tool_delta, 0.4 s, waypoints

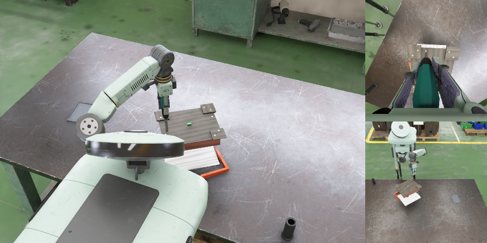R -85 1111 1252, 0 100 0, -25 0 97, 27. Base. Camera 1448, -1 69 73, 100 1 0

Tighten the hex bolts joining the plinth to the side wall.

R500500499500501500473 B500500500
